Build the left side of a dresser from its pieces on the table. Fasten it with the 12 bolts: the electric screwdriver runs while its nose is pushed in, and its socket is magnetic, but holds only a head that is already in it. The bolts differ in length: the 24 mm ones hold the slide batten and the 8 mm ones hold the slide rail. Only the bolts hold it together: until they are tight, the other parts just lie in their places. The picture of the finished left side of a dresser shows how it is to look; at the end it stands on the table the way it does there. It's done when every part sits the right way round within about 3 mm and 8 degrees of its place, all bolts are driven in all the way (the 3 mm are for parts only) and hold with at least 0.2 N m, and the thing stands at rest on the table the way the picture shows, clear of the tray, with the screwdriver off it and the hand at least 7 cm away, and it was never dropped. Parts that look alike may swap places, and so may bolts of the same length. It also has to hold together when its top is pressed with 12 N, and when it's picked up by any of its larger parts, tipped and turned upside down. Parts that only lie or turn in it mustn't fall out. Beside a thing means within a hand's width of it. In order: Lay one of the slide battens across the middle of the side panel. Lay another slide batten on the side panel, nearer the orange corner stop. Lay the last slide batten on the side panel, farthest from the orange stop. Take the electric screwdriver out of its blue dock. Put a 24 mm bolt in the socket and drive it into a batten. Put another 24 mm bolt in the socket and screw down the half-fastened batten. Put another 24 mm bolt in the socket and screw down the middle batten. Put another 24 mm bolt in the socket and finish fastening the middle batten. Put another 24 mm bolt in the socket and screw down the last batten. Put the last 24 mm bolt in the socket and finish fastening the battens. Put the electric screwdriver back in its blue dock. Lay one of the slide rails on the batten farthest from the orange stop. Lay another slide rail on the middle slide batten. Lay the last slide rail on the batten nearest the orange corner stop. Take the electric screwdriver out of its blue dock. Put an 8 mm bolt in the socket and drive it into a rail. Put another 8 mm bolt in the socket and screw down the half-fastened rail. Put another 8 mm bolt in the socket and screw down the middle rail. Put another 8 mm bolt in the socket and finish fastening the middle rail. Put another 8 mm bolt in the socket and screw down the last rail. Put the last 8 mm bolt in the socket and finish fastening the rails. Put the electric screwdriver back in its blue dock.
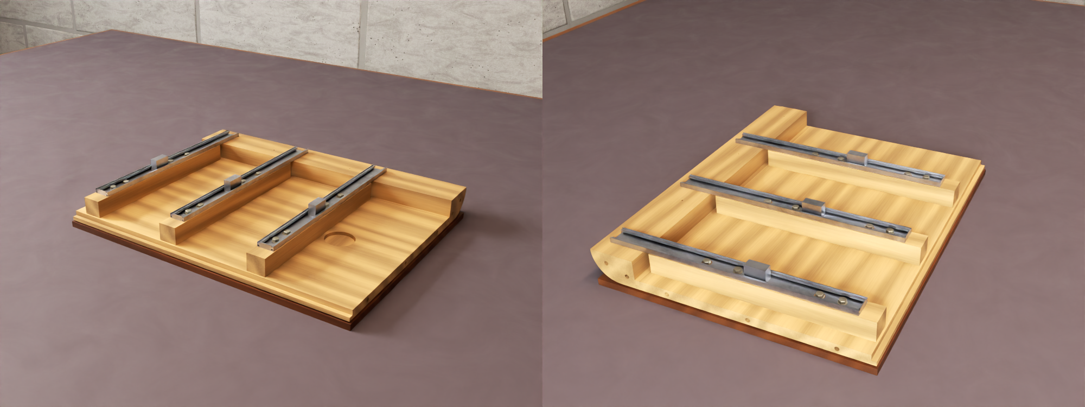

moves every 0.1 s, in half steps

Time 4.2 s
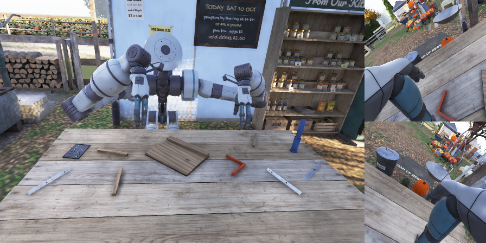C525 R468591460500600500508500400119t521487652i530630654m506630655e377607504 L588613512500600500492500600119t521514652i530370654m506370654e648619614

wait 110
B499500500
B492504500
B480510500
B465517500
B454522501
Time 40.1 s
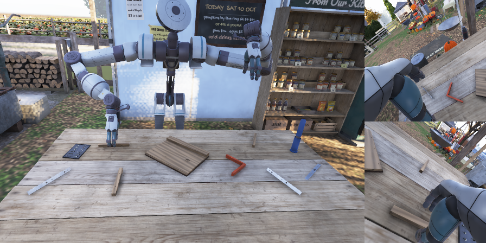C525 R407675542500600500508500400060t521518653i530598655m506598655e322574633 L602561549500600500492500600119t521514652i530370654m506370654e660567652

R493502534501486498500
R497502523501490498500
R499502513
hold
hold
hold
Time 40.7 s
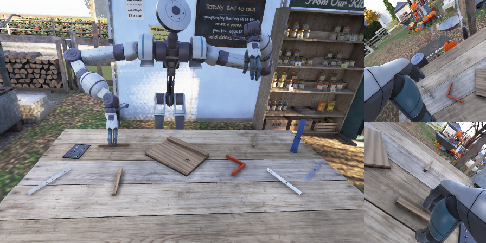C525 R407675547500600500513500401060t521518653i530598655m506598655e320570636 L602561549500600500492500600119t521514652i530370654m506370654e660567652

hold
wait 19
R498504499
R499512497
R499516497
R501518498
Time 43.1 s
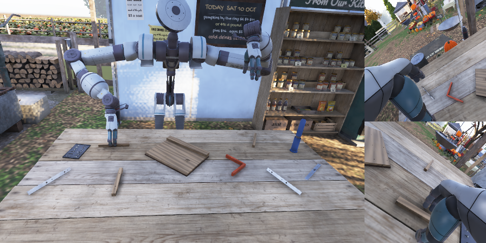C525 R406677546500600500513500401060t521518653i530598655m506598655e321571636 L602561549500600500492500600119t521514652i530370654m506370654e660567652

R500516500
R500514500
R499508504
R496504509
R497500512
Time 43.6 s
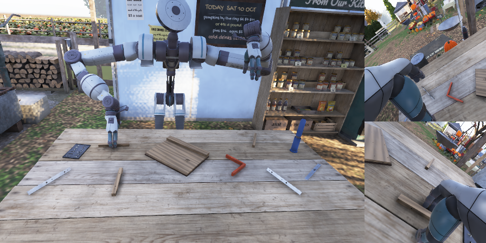C525 R406680547500600500513500401060t521518653i530598655m506598655e321572636 L602561549500600500492500600119t521514652i530370654m506370654e660567652

R498500510
R499498508
R497496507
R497494507
R499492508
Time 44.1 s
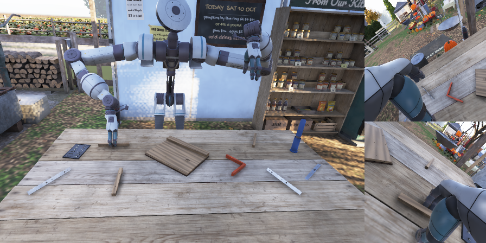C525 R406679549500600500513500401060t521518653i530598655m506598655e320570637 L602561549500600500492500600119t521514652i530370654m506370654e660567652

R500492511
R500490511
R498490510
R498492510
R500494511
